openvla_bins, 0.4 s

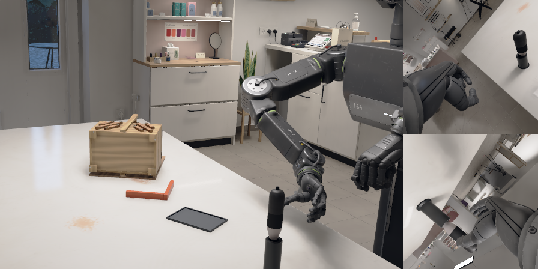R 227 181 1239, -73 32 -61, 69 35 -63, 66, tips 12 0 105, 17 79 105, 3 78 105, -11 79 102, -23 77 91. L 325 110 995, -4 97 26, 95 -4 31, 4, tips 14 -28 90, 15 -51 92, 5 -37 62, -8 -34 56, -18 -33 50. Base. Camera 622, 4 -97 -26

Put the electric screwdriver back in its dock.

done
